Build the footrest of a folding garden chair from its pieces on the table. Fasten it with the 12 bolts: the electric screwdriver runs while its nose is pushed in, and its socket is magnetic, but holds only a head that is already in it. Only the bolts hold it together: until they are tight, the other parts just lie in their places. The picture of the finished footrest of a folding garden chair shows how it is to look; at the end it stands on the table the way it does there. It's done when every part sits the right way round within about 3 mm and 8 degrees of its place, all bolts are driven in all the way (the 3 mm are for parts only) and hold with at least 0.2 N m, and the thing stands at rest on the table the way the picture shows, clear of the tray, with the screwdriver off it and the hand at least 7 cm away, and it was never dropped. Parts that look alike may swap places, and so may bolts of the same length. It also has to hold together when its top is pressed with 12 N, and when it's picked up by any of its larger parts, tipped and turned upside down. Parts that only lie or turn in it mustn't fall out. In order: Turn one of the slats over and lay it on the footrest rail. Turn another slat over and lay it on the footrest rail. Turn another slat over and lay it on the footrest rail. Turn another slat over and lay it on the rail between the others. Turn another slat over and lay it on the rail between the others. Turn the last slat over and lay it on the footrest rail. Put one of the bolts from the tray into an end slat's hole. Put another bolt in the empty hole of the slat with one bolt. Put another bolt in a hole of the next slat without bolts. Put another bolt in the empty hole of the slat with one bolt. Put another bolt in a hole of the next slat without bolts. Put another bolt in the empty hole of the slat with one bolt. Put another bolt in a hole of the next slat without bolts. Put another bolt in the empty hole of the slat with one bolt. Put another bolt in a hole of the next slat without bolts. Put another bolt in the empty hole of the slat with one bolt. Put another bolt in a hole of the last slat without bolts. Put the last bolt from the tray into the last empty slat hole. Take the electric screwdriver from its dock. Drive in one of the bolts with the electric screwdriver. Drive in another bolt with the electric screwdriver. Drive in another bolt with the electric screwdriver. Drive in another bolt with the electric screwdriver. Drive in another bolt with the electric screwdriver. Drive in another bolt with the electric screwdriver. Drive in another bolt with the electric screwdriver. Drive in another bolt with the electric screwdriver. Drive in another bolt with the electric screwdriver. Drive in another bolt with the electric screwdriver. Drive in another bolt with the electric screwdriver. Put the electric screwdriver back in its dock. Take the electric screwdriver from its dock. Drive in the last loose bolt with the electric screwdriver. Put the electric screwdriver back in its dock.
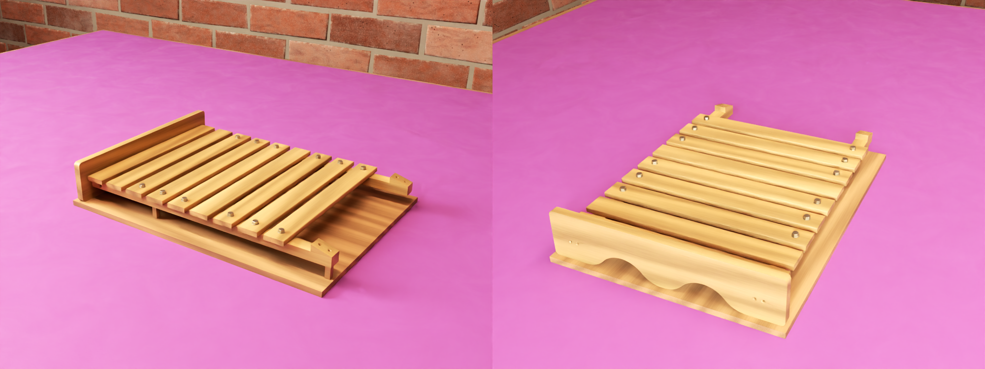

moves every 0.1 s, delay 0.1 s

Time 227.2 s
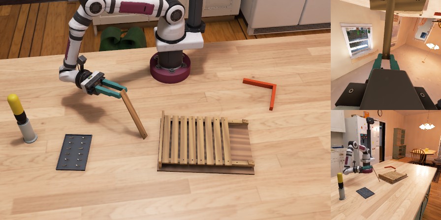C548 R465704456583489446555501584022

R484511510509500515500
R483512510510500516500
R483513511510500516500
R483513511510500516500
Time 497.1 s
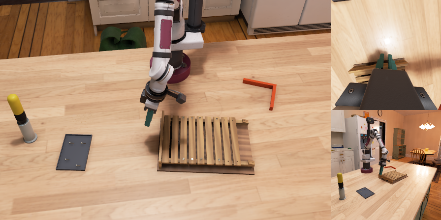C548 R482730446481598509524496597011

R450497492498492495500
R450497492498492496500
R450497491498492496500
R451498492498491496500
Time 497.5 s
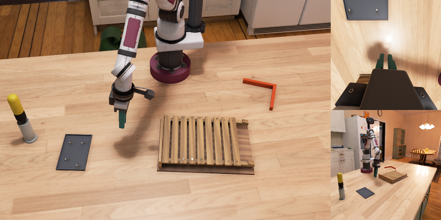C548 R460729443489599504512497599011

R452500492498492496500
R453503492499493496500
R456507493499494497500
R463512494499496499500
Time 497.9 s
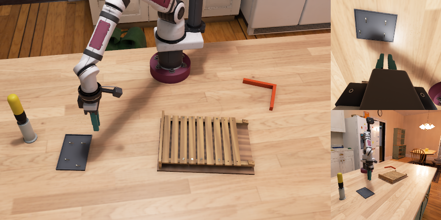C548 R440729440497600501500499600011

R471516495499498500500
R482518497
R490516498499499501500
R494511499
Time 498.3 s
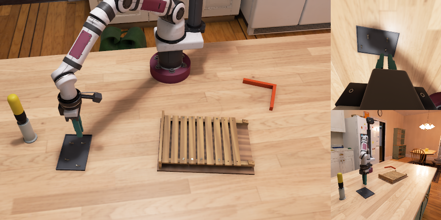C548 R427735438499600501496499600011

R497507500
R499504500
hold
hold
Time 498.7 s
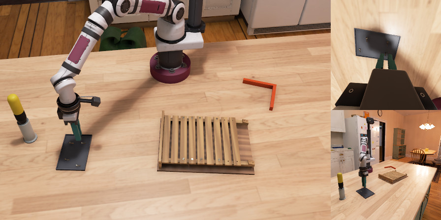C548 R426739438499600500496500600011

hold
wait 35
R500503500
R501508500500501500500
R501514500
